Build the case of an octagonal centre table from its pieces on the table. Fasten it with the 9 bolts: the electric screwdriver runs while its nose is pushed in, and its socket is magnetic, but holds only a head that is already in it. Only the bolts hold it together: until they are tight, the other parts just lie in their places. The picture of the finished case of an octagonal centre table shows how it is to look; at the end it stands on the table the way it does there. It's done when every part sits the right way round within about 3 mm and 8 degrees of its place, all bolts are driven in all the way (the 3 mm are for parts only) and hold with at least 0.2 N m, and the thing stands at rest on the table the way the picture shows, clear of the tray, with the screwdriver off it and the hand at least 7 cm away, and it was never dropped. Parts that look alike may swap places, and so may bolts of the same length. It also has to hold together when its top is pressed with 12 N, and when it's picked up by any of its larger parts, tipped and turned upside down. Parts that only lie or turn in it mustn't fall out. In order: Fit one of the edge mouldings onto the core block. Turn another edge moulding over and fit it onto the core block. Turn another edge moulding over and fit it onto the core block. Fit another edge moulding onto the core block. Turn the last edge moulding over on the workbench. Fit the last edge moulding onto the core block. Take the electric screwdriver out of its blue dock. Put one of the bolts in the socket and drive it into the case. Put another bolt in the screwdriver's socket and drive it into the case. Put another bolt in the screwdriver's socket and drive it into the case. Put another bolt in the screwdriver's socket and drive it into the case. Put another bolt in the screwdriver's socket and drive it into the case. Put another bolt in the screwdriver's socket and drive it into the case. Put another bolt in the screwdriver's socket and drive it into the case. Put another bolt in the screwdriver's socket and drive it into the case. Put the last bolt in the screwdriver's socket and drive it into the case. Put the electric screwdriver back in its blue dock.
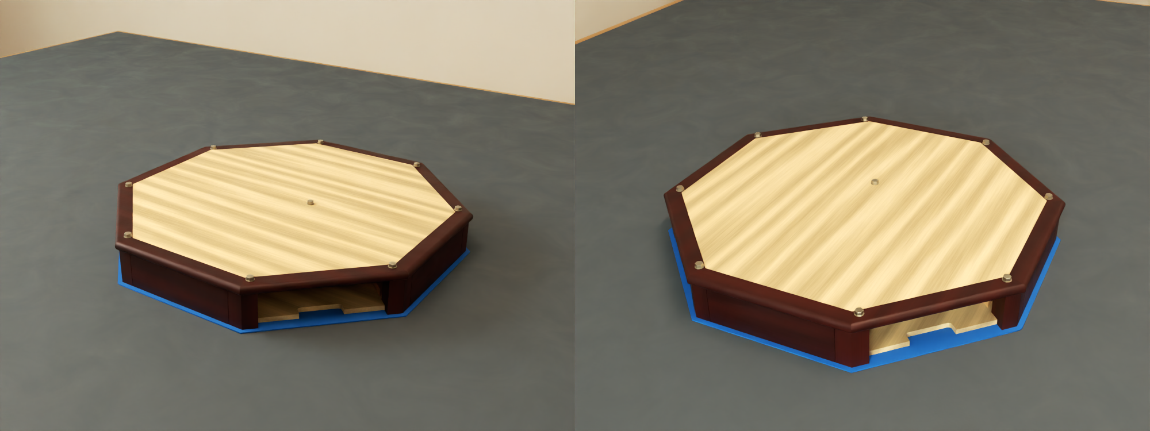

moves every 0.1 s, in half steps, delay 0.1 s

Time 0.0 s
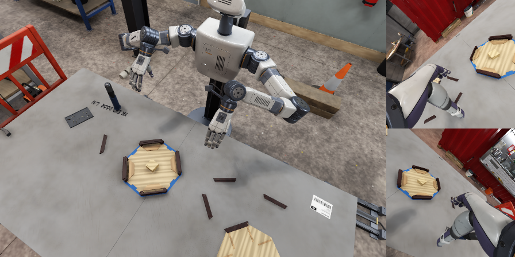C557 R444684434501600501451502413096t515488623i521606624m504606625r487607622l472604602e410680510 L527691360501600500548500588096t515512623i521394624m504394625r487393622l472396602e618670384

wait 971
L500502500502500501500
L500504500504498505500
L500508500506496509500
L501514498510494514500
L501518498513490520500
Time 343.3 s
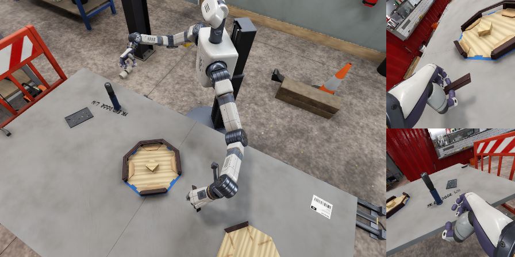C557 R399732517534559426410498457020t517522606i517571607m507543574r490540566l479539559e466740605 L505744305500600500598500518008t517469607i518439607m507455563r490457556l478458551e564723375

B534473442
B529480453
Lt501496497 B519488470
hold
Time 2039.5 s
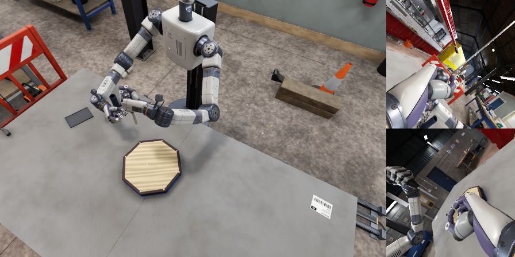C557 R414721408599488495495500400000t518539606i519551608m507545563r490543556l478542551e395716512 L428661401452494587586515549000t536437603i520464570m505466570r491469565l479471564e529716410

hold
R503508502
hold
Li501492486
hold
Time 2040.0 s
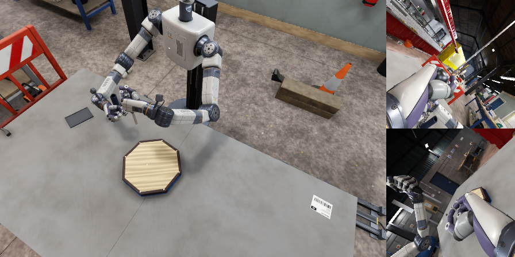C557 R414717409598482493493499400000t518539606i519551608m507545563r490543556l478542551e395719514 L428661401452494587586515549000t536437603i520464570m505466570r491470565l479471564e529716410

Lr499490488
hold
hold
hold
hold
hold
Lm500488489
hold
hold
hold
Lr499489489
hold
hold
hold
Li502492487
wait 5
Li501492486
hold
hold
hold
hold
Lm500489488
hold
hold
Ll499488484
L494496506
L485488516
L466486533498502499500
L448488550498504499500i500492487
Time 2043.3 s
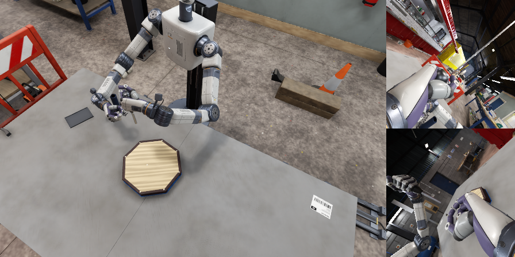C557 R414717409598482493493499400000t518539606i519551608m507545563r490543556l478542551e395719514 L427660402452494587586515549000t536437603i520464570m506466570r491469565l479471564e528715410

L434492564r498489489
L428494573500504500500
L431504572
L438518565498504499500
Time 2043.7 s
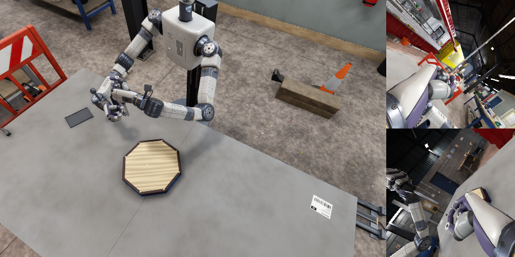C557 R414717409598482493493499400000t518539606i519551608m507545563r490543556l478542551e395719514 L415658414454494589587515546000t536437603i519464570m506466570r491469566l478471564e520715411

L455528547l500488483e476512511
L474532528i501492486
L490526512
hold
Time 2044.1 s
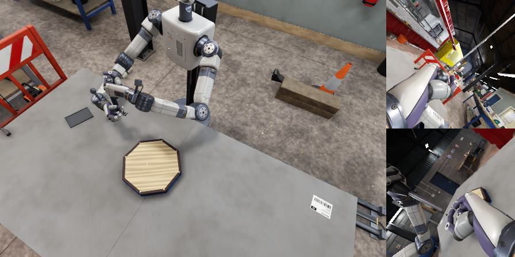C557 R414717409598482493493499400000t518539606i519551608m507545563r490543556l478542551e395719514 L406663424456494589588515545000t535437603i519464570m506466570r491469566l479471564e514718414

hold
R503510502 L500500500r499489488
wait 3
Lm499488489
L500498500
Ll499489483
hold
hold
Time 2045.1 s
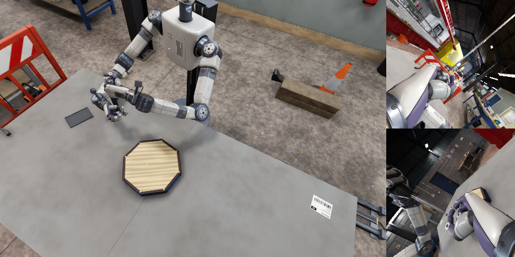C557 R414717409598482493493499400000t518539606i519551608m507545563r490543556l478542551e395719514 L405664425455494589588515545000t536437603i520464570m505465570r491469565l478471564e514719414

Li502492486r499489489
hold
Lm500489488
Rt499504498
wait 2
Rt500504498
hold
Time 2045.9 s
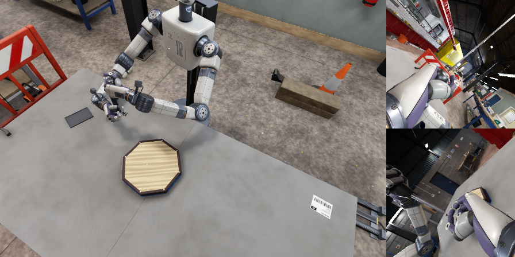C557 R414717409598482493493499400000t517539606i519551608m507545563r490543556l478542551e395719514 L405664425455494589588515545000t536437603i520464570m505466570r491469565l478471564e514719414

Ri501496498m500500501 Li501492487
Rr500499501l501499501
hold
hold
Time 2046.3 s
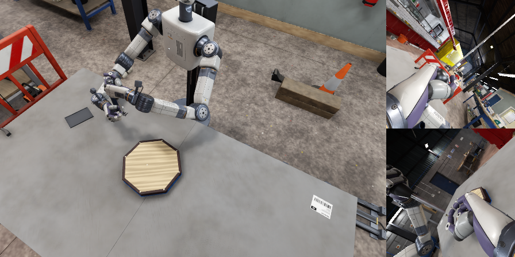C557 R414717409598482493493499400000t517539606i519551608m507545563r490543556l478542551e395719514 L405664425455494589588515545000t536437603i520464570m505466570r491469565l478471564e514719414

Ri501495497 Lm500488489
Rr500501499
Rm500500499l500501499
Rt501505498
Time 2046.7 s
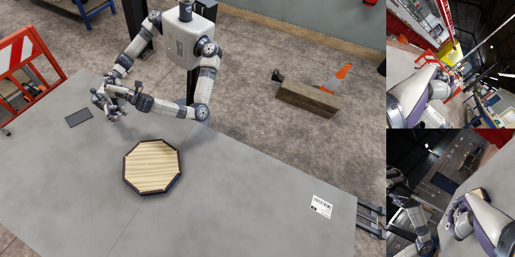C557 R414717409598482493493499400000t517539606i520551608m507545564r490542557l479541552e395719514 L405664425455494589588515545000t536437603i520464570m505465570r491469565l478471564e514719414

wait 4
Lr500490488
hold
hold
Li500492486m500489488
hold
Rt502505498
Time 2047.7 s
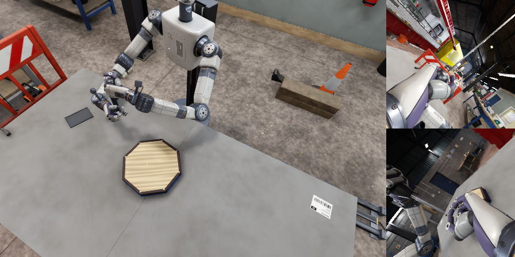C557 R414717409598482493493499400000t517539606i520551608m507545563r490543556l478542551e395719514 L405664425455494589588515545000t536437603i520464570m506466570r492470565l478471564e514719414

Lr499489489
hold
hold
Li501492486
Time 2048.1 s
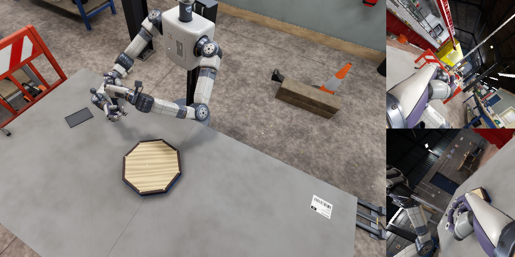C557 R414717409598482493493499400000t518539606i520551608m507545563r490543556l478542551e395719514 L405664425455494589588515545000t536437603i519464570m506466570r491469565l478471564e514719414

Ll500488482
hold
Lr498489489
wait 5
Ll499488483
Rt501505497
Lm500488489
hold
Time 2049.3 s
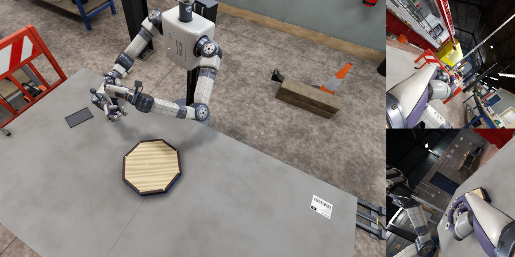C557 R414717409598482493493499400000t518539606i520551608m507545563r490543556l478542551e395719514 L405664425455494589588515545000t536437603i520464570m506466570r491470565l479471564e514719414

hold
hold
Lr499489489
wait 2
Rt502505497 Li502492487
hold
R502508501
R502498497
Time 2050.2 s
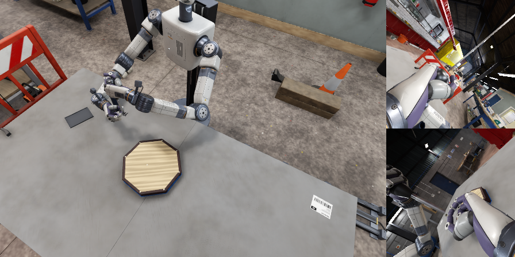C557 R414717409598482493493499400000t518539606i520551608m507545563r490543556l478542551e395719514 L405664425455494589588515545000t536437603i520464570m506466570r491469565l479471564e514719414

R502492494
R502488494
R502490497 Li501492487
hold
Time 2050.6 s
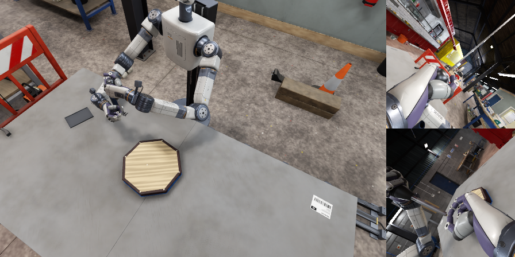C557 R414716408598481493493500400000t519539606i520551608m507545563r490543556l478542551e395719513 L405664425455494589588515545000t536437603i520464570m506466570r491469565l479471564e514719414

R502496501
R500498500
R503498499
R502500501
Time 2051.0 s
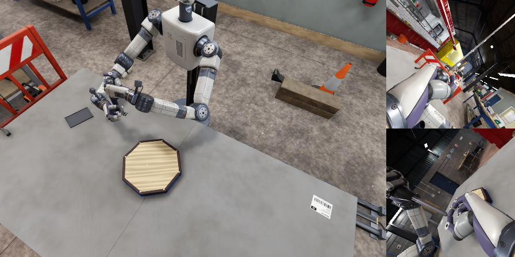C557 R414715407598481493493500400000t519539606i520551608m507545563r490543556l478542551e395718513 L405664425455495589588515545000t536437603i520464570m506466570r491469565l479471564e514719414

R501500503
R496500502
R494500501
R496500499
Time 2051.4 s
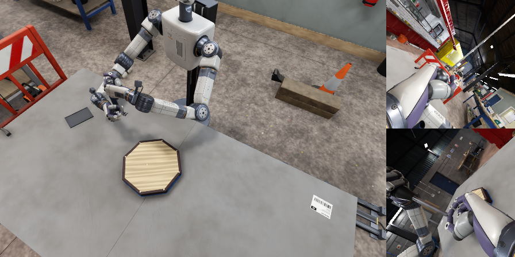C557 R414715408598481493493500400000t519539606i520551608m507545563r490543556l478542551e395718513 L405664425455494589588514545000t536437603i520464570m506466570r491469565l479471564e514719414

R499500497500498500500
R501500496500494500500 Li500492486
R502500497500492500500
R506498499500490500500 Lm499489488
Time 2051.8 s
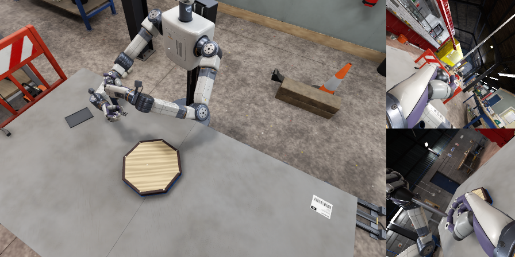C557 R413715407598481495495500400000t519539606i520551608m507545563r490543556l478542551e395717511 L405664425455494589588514545000t536437603i520464570m506466570r491469565l479471564e514719414

R506498502500490500500
R504498505500492500500 Ll500488484
R501500506
R497500505500504500500e500516514
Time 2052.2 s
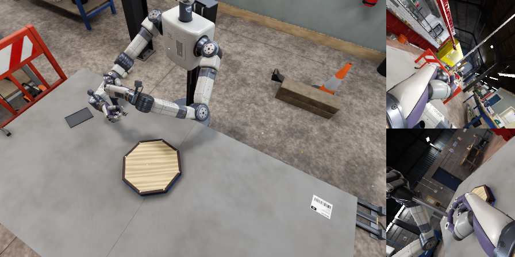C557 R414715408598481501501500400000t519539606i520551608m507545563r490543556l478542551e397715508 L405664425455494589588514545000t536437603i519464570m505466570r491469565l479471564e514719414

R493500503500512500500
R494498501500518500500 Li501492486
R498496499500520500500t500505497 Ll499488483
R502498497500518500500 Lm500488489
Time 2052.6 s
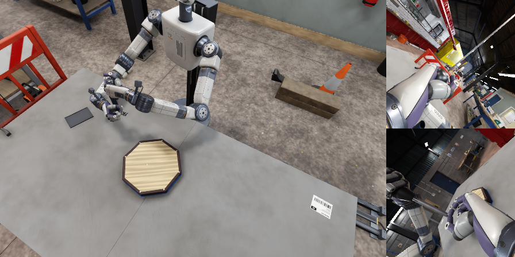C557 R413715408598481493493500400000t519539606i520551608m507545563r490543556l478542551e396719512 L405664424455494589588514545000t536437603i520464570m505466570r491469565l479471564e514719414

R504500498500514500500
R504500501500506500500
R503500502501496498500
R500500500500488500500
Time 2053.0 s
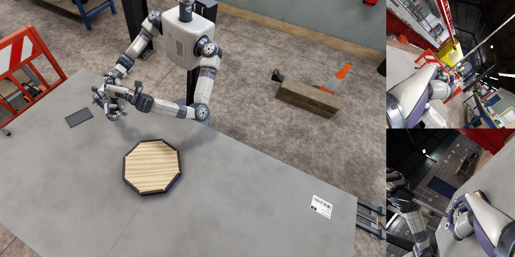C557 R414715407597481486485500401000t518539606i520551608m507545563r490543556l478542551e395723517 L405665425455494589588514545000t536437603i520464570m505466570r491469565l479471564e514719414

R500500500500484500500
R500502500
R499504502t501505497
hold
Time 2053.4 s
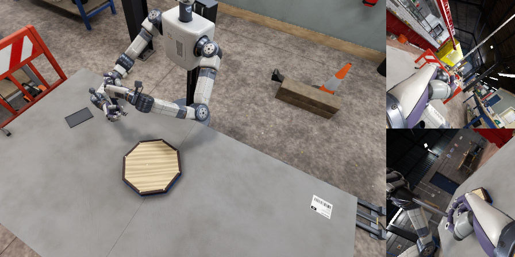C557 R414715407598481493493501400000t518539606i520551608m507545563r490543556l478542551e396719513 L405665424455494589588514545000t536437603i520464570m505466570r491469565l479471564e514719414

hold
Li502492487
Lr499490488
hold
hold
hold
Lm500489488
hold
Li501492486
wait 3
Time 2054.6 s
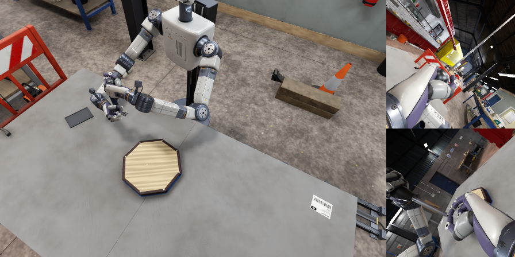C557 R414716408598481493493500400000t518539606i520551608m507545563r490543556l478542551e396719513 L405665425455494589588515545000t536437603i520464570m505466570r491470565l479471564e514719414

hold
hold
Lr499489489
hold
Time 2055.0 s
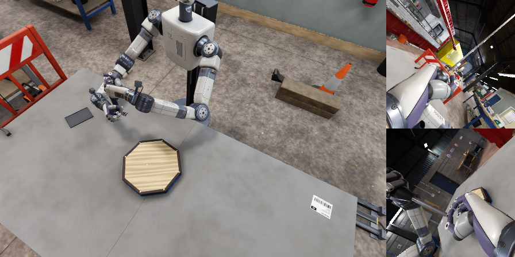C557 R414716408598481493493500400000t518539606i520551608m507545563r490543556l478542551e396719513 L405665425455494589588515545000t536437603i520464570m505466570r491470565l479471564e514719414

hold
Ll499489483
hold
hold
Li500492487
Lm500488489
hold
hold
hold
hold
hold
Li501492486
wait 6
Ll500488483
hold
hold
hold
hold
hold
Li502492487
hold
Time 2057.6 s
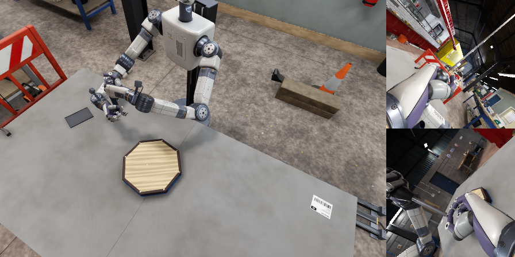C557 R414716408598481493493500400000t518539606i520551608m507545563r490543556l478542551e396719513 L405665425455494589588515545000t536437603i520464570m506466570r491469565l479471564e514719414

hold
hold
hold
hold
Lm500489488
Li501492487
Ll499489483
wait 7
Li500492486
hold
hold
Lm499488489
hold
hold
hold
Li501492486
hold
Ll500488483
R503500499
R503498499 Lm500489488
hold
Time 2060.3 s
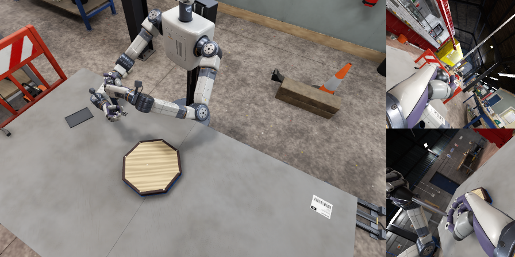C557 R414716407598481493493500400000t518539606i520551608m507545563r490543556l478542551e396719513 L405665425455494589588515545000t536437603i520464570m505466570r491469565l479471564e514719414

R499498502
hold
hold
R501498498
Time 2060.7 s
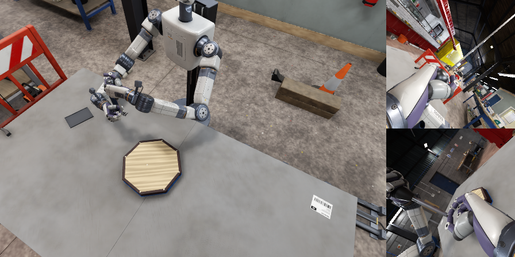C557 R414715408598481493493501400000t518539606i520551608m507545563r490543556l478542551e396719513 L405665425455494589588515545000t536437603i520464570m505466570r491469565l479471564e514719414

hold
R504498498
R504500501
R505500503 Li502492487m500488489
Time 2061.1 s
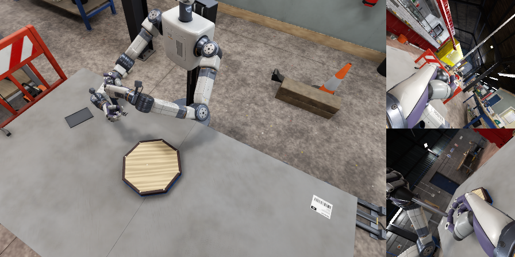C557 R414715407598481493493500400000t518539606i520551608m507545563r490543556l478542551e396719512 L405665424455494589588515545000t536437603i520464570m505466570r491469565l479471564e514719414

R501500506500498500500
R498498506500494500500 Ll499489483
R496498502500490500500
R496498499500488500500
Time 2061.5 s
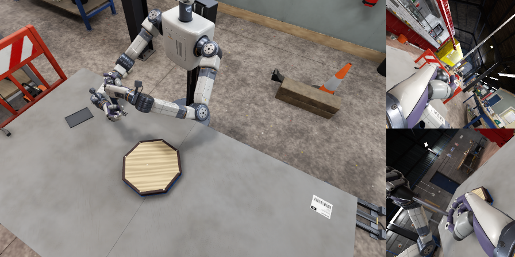C557 R414715408598481495495501400000t518539606i520551608m507545563r490543556l478542551e396719512 L405665425455494589588515545000t536437603i520464570m505466570r491469565l479471564e514719414

R495498497500490500500
R499498494500494500500
R503498495500502500500 Li501492486
R508498498500508500500t501505497
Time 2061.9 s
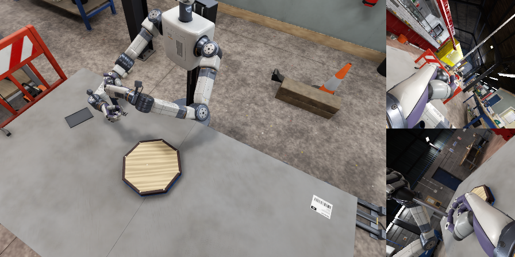C557 R413715408598481501501501400000t519539606i520551608m507545563r490543556l478542551e398715507 L405665424455494589588515545000t536437603i520464570m505466570r491469565l478471564e514719414

R505500503500514500500
R503498507500518500500
R500500507500520500500
R498500506500518500500
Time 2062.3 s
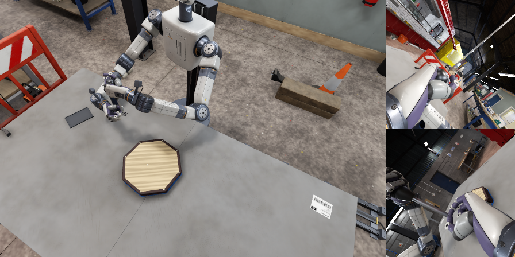C557 R415715407598481493493501400000t519539606i520551608m507545563r490543556l478542551e396720513 L405664425455494589588514545000t536437603i520464570m505466570r491469565l478471564e514719414

R496500502
R496498499500502500500
R498498496500492500500
R502500497500484500500
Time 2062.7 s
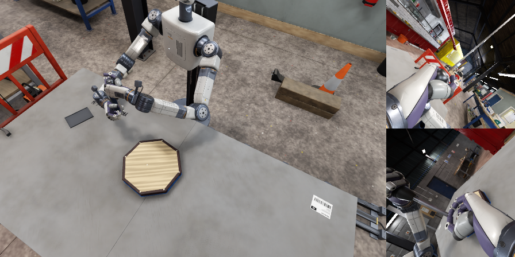C557 R414715408597481486485501401000t519539606i520551608m507545563r490543556l478542551e395723518 L405664425455494589588515545000t536437603i520464570m505466570r491469565l478471564e514719414

R504502498500486500500 Li500492487
R503504499
R500504500 Ll500488483
R499502502 Lm500489488
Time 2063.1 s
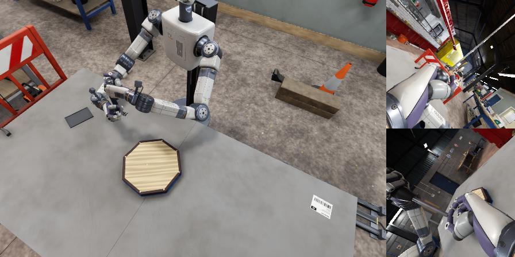C557 R414715407598481493493501400000t519539606i520551608m507545563r490543556l478542551e397720513 L405665424455494589588514545000t536437603i519464570m505466570r491469565l478471564e514719414

hold
hold
Lr498489489
Li501492486
hold
hold
hold
hold
Lr499489489
hold
Ll499489483
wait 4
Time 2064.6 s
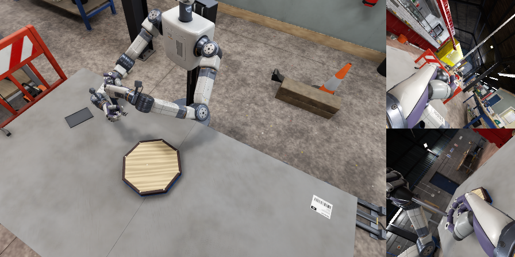C557 R414715407598481493493501400000t519539606i520551608m507545563r490543556l478542551e397720513 L405665425455494589588515545000t536437603i520464570m506466570r491469565l479471564e514719414

hold
hold
Li502492487
hold
Lm500488489
Lr499489489
hold
hold
hold
Li501492486
Ll500488483
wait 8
Li500492487
hold
Ll499489483
hold
hold
hold
hold
Li501492486m499489488
hold
hold
hold
hold
hold
hold
hold
Lm500488489
hold
hold
hold
hold
Lr499490488
hold
Li502492487
hold
Lm500489488
hold
hold
Lr499489489l500488483
hold
Li501492486
hold
hold
hold
hold
hold
R500500500500496500500 L500492500
R501500498499488497500 L500476500
R502500497502480494500 L501454498500500500500m500488489
